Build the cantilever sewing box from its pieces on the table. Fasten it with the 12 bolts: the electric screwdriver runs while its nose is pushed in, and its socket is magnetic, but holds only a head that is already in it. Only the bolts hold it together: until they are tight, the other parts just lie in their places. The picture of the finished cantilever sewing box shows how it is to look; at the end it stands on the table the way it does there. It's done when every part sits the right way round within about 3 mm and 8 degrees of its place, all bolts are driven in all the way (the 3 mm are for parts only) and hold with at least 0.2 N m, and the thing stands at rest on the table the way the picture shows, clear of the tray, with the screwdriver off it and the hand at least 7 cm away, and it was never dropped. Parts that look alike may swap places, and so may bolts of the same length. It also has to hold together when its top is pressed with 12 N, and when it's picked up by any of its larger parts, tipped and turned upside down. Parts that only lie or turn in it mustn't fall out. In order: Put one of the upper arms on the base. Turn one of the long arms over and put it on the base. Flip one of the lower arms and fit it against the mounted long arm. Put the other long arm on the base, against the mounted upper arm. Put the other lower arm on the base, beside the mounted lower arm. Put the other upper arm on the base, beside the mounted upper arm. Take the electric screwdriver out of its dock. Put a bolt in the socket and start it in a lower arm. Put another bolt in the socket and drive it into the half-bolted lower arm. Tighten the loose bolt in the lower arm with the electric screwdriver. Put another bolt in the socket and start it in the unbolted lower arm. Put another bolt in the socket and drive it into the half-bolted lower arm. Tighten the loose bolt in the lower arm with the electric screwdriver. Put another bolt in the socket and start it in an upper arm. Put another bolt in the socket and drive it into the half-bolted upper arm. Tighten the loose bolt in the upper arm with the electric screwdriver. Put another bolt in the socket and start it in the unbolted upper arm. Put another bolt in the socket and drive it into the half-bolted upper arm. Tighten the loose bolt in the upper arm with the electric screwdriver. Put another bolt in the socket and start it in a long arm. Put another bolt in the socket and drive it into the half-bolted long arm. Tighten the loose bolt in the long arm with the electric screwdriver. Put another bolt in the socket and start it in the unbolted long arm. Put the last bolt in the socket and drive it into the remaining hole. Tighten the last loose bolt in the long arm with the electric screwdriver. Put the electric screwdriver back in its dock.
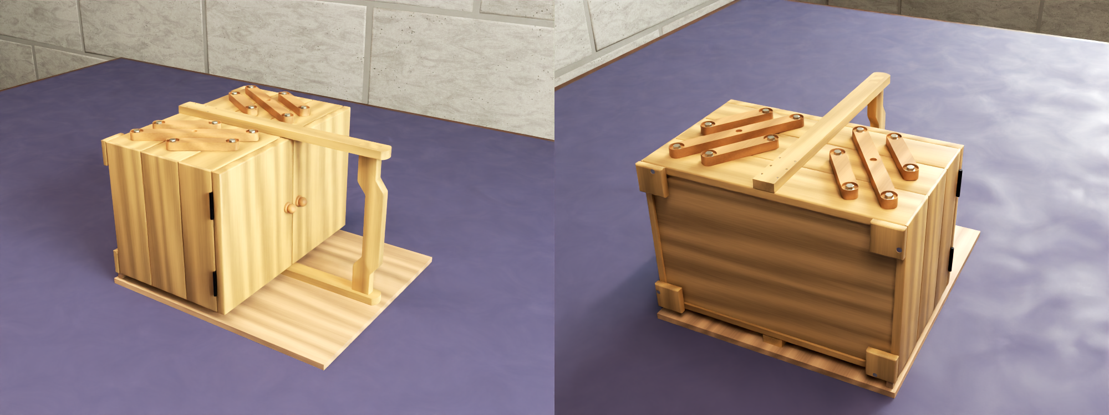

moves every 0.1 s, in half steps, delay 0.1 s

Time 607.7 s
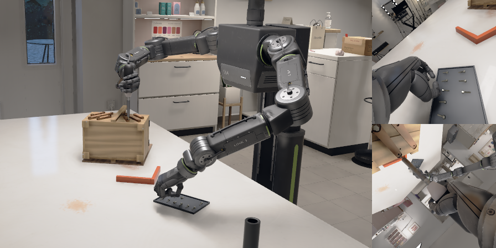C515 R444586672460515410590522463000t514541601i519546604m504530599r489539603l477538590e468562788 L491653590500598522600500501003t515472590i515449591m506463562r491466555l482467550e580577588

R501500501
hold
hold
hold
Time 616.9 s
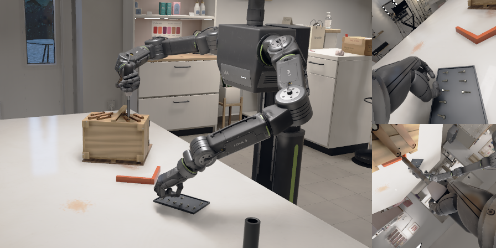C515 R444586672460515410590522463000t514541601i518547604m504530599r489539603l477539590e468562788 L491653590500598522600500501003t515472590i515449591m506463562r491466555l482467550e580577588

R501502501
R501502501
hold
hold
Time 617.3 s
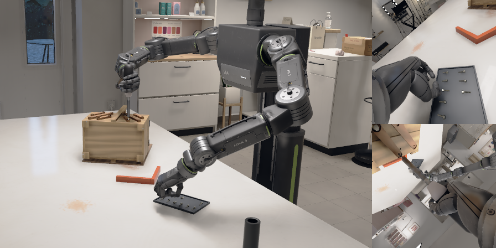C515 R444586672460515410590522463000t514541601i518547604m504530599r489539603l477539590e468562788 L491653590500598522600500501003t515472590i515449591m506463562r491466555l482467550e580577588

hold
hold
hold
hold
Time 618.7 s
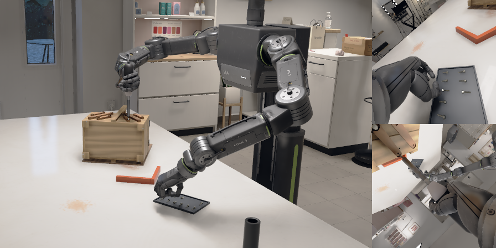C515 R444585672460515410590522463000t514540602i515547604m504530599r489539603l477539590e468562788 L491653590500598522600500501003t515472590i515449591m506463562r491466555l482467550e580577588

Rt504517492i503487495
Ri501484493
Rt503515493i497481490
hold
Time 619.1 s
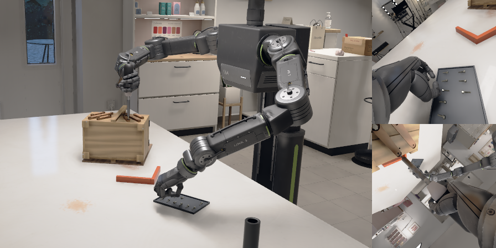C515 R444585672460515410590522463000t515541601i520546604m504530599r489539603l477539591e468562788 L491653590500598522600500501003t515472590i515449591m506463562r491466555l482467550e580577588

hold
Ri498482491
Rt504516492i498483491l500498499
hold
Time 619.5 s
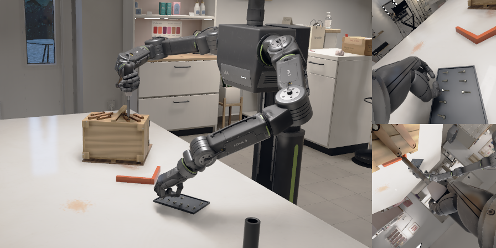C515 R444585672460515410590522463000t514541602i518546604m504530599r489539603l477539590e468562788 L491653590500598522600500501003t515472590i515449591m506463562r491466555l482467550e580577588

Ri499483492
Ri498483491
hold
R504500502i498482491
hold
R503502503
R503502503i499483491
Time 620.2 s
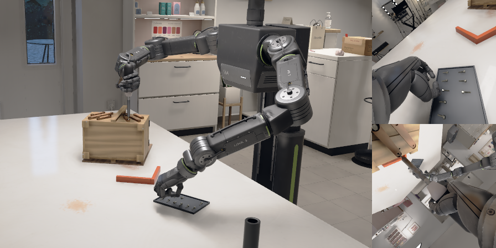C515 R444586672460515410590522463000t514541601i518546604m504530599r489539603l477539590e468562788 L491653590500598522600500501003t515472590i515449591m506463562r491466555l482467550e580577588

hold
R501500501
R501500501i500483492l499499500
Ri500484492
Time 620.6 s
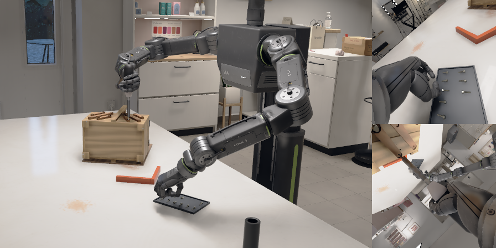C515 R444586672460515410590522463000t514541601i517547604m504530599r489539603l477539590e468562788 L491653590500598522600500501003t515472590i515449591m506463562r491466555l482467550e580577588

Ri500483492
Ri498482491
Rt503515493i497482490
Ri498482491l500498500
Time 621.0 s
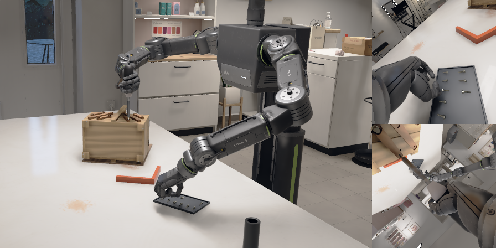C515 R444586672460515410590522463000t514541601i518546604m504530599r489539603l477539590e468562788 L491653590500597522600500501003t515472590i515449591m506463562r491466555l482467550e580577588

hold
R503498500i499483491
hold
R503500500l501498499
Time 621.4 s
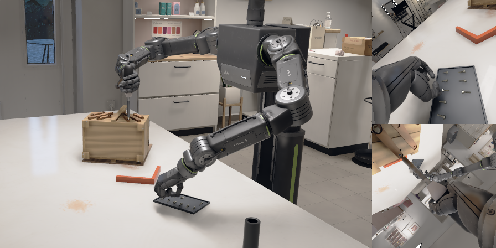C515 R444586672460515410590522463000t514540602i517546604m504530599r489539603l476539591e468563788 L491653590500598522600500501003t515472590i515449591m506463562r491466555l482467550e580577588

Rt504516492i500484492
R501500501
R501500501
R501500501i501485493
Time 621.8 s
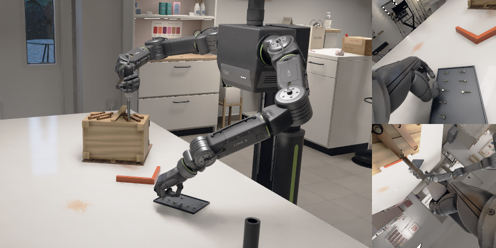C515 R444587672460515410590522464000t514540602i515547604m504530599r489539603l477539591e468563788 L491653590500598522600500501003t515472590i515449591m506463562r491466555l482467550e580577588

R503500500
R503500500
Rt503516492l500499500
hold
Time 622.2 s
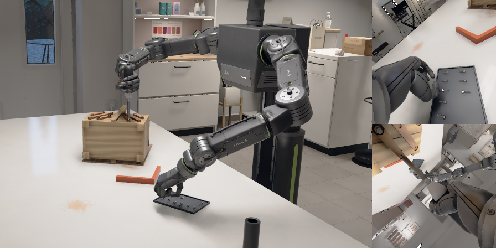C515 R444587672460515410590522464000t514541602i514547604m504530599r489539603l477539591e468563788 L491653590500598522600500501003t515472590i515449591m506463562r491466555l482467550e580577588

R504498502
R506498503
R507500504l500498499
R507500504
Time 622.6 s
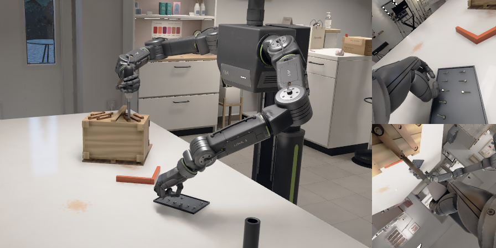C515 R444587672460515410590522464000t514541602i514547604m504530599r489539603l476539591e468563788 L491653590500598522600500501003t515472590i515449591m506463562r491466555l482467550e580577588

R508498506
R500498500
hold
R499498499l499499500
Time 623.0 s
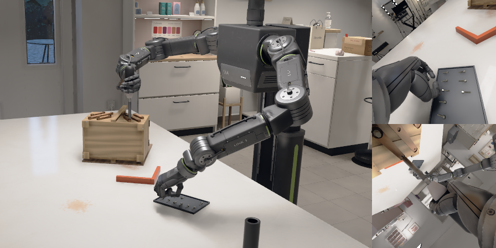C515 R445587672460515410590522464000t513541601i514547604m504530599r489539603l476539591e468563788 L491653590500598522600500501003t515472590i515449591m506463562r491466555l482467550e580577588

Rt503515493
hold
hold
hold
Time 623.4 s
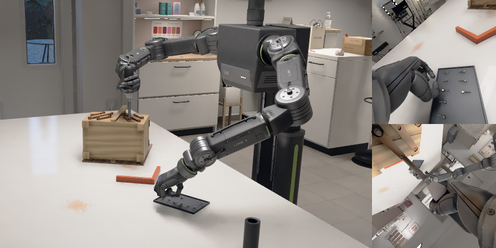C515 R444587672460515410590522463000t513540602i514547604m504530599r489539603l476540591e468563788 L491653590500598522600500501003t515472590i515449591m506463562r491466555l482467550e580577588

Rt502516492
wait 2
Ri502484493
hold
Rt502515493i500483492
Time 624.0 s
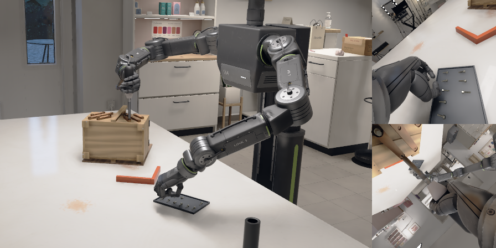C515 R445587672460515410590522463000t514541601i520546604m504530599r489539603l476540591e468563788 L491653590500598522600500501003t515472590i515449591m506463562r491466555l482467550e580577588

R501500501t501514494i495484491l500497499
hold
R503500503t503515493i498484492
R501498501
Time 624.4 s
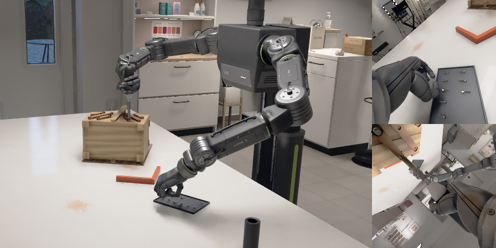C515 R444587672460515410590522463000t513540602i518545603m504530599r489539603l476540591e468563788 L491653590500598522600500501003t515472590i515449591m506463562r491466555l482467550e580577588

R503498500
Ri499485492
hold
Rl501498499
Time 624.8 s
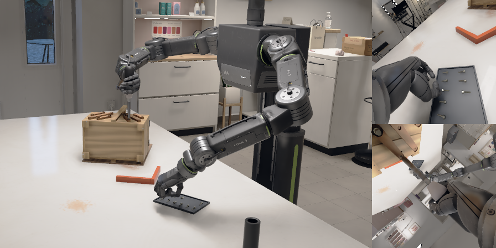C515 R444587672460515410590522464000t513541601i516546604m504530599r489539603l476540591e468563788 L491653590500598522600500501003t515472590i515449591m506463562r491466555l482467550e580577588

Ri501485493
Rl500498499
R503500503
hold
Rl499499500
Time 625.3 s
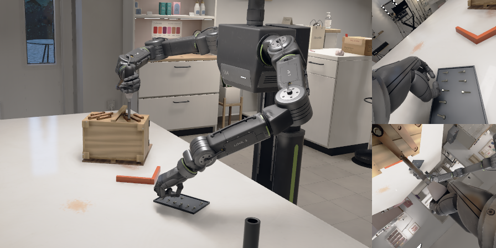C515 R445587672460515410590522464000t513541602i514547604m504530599r489539603l477539590e468563788 L491653590500598522600500501003t515472590i515449591m506463562r491466555l482467550e580577588

hold
hold
hold
hold
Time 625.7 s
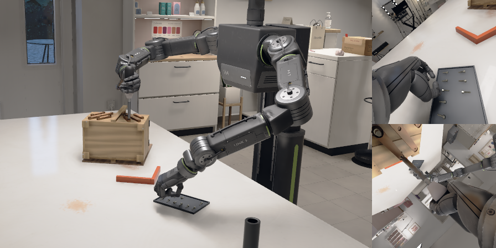C515 R445588672460515410590522464000t513541602i514547604m504530599r489539603l476540591e468563788 L491653590500598522600500501003t515472590i515449591m506463562r491466555l482467550e580577588

hold
hold
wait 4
Ri502484493l499498500
hold
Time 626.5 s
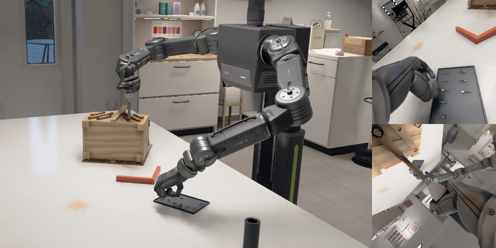C515 R445588672460515410590522464000t513541601i516547604m504530599r489539603l476540591e468563788 L491653590500598522600500501003t515472590i515449591m506463562r491466555l482467550e580577588

Ri501484492
Rl500497499
hold
hold
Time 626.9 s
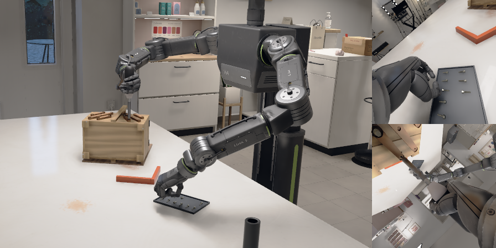C515 R445588672460515410591522464000t513541602i515547604m504530599r489539603l476540591e468563788 L491653590500598522600500501003t515472590i515449591m506463562r491466555l482467550e580577588

Ri502484493
hold
hold
Rm500499500
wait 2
Rm500499499
hold
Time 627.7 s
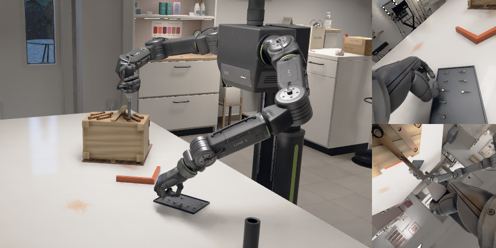C515 R445588672460515410590522464000t513540602i514547604m504530599r489539603l476540591e468563788 L491653590500598522600500501003t515472590i515449591m506463562r491466555l482467550e580577588

hold
Ri502483492
hold
hold
Rt502515493i497486493
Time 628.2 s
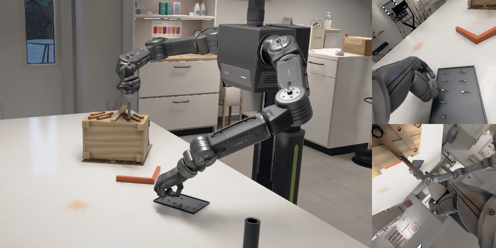C515 R445587672460515410591522464000t514541601i520545604m504530599r489539603l476540591e468563788 L491653590500598522600500501003t515472590i515449591m506463562r491466555l482467550e580577588

Rl500497499
hold
Rl500497499
R498498504l500497499
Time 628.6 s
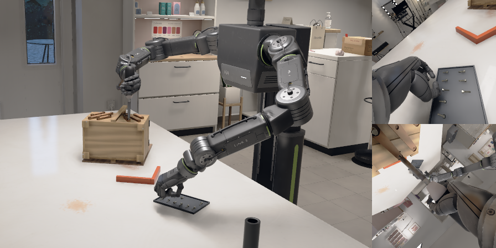C515 R445587672460515410591521463000t515541601i523543603m504530599r489539603l477540591e468563788 L491653590500597522600500501003t515472590i515449591m506463562r491466555l482467550e580577588

R501496504t501514494l501497499
R504494507i494488494m500499499
R508494512
R510496510
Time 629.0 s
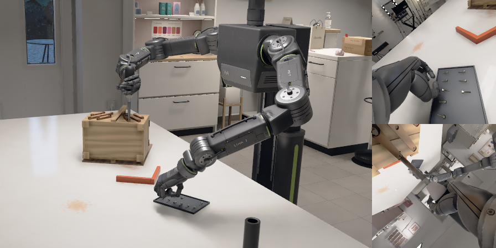C515 R445587672460515410591521463000t513541601i518545603m504530599r489539603l477539591e469563789 L491653590500597522600500501003t515472590i515449591m506463562r491466555l482467550e580577588

Rt505516492
R506500503
R501502501l500499499
R501502501
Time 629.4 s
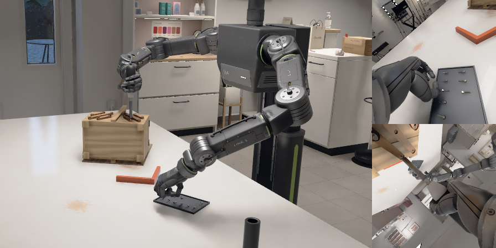C515 R446587673460515410590522463000t513541601i515546604m504530598r489539603l477538590e469563789 L491653590500598522600500501003t515472590i515449591m506463562r491466555l482467550e580577588

R501502501l500499500
Rt504515493l500499500
hold
hold
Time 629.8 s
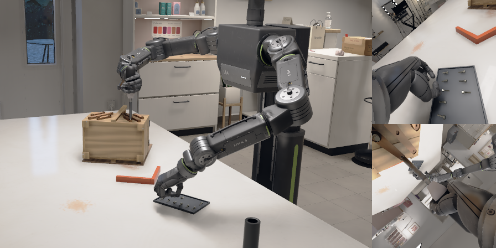C515 R446588673460515410590522463000t513540601i515547604m504530598r489539603l476539591e469563789 L491653590500598522600500501003t515472590i515449591m506463562r491466555l482467550e580577588

Rl499499500
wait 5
Rm500500501
hold
R503500500
Rm500499499
hold
Ri502484492
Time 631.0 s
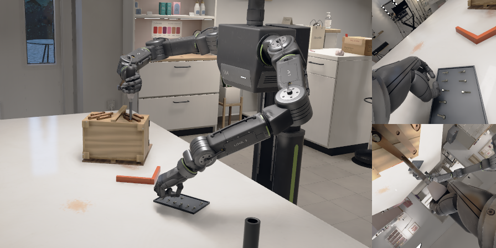C515 R446588673460515410590522463000t512540601i515547604m504530599r489539603l476540591e469563789 L491653590500598522600500501003t515472590i515449591m506463562r491466555l482467550e580577588

hold
hold
R501496501
R501494501i499486493
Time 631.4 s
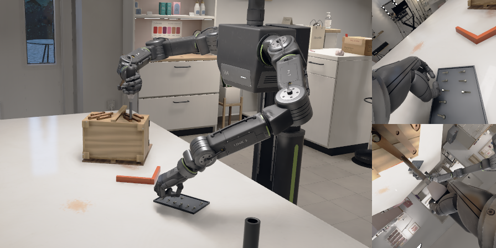C515 R446588673460515410590522463000t513541601i518545604m504530599r489539603l476540591e469563789 L491653590500598522600500501003t515472590i515449591m506463562r491466555l482467550e580577588

hold
R504494502
hold
Rl500497499
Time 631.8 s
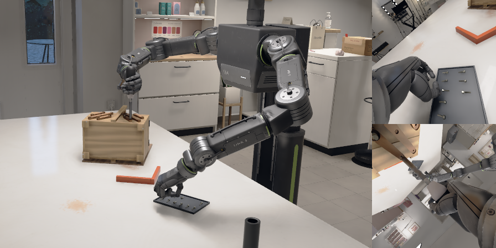C515 R446587673460515410590522463000t513541601i519545603m504530599r489539603l476540591e469563789 L491653590500598522600500501003t515472590i515449591m506463562r491466555l482467550e580577588

hold
R501500501t504515493
hold
R504502502
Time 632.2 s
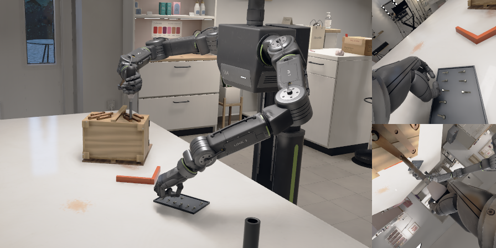C515 R446588673460515410590522463000t513541601i519545603m504530599r489539603l477539591e469563789 L491653590500598522600500501003t515472590i515449591m506463562r491466555l482467550e580577588

hold
Rl500498499
hold
R501500501
hold
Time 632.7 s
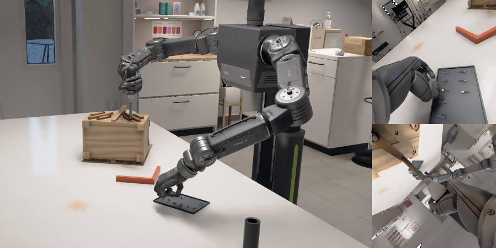C515 R446588673460515410590522463000t513541601i519545603m504530599r489539603l477539590e469563789 L491653590500598522600500501003t515472590i515449591m506463562r491466555l482467550e580577588

hold
Rt505515493i498486493m500498499
Rl500498499
hold
Rm500499499l500499500
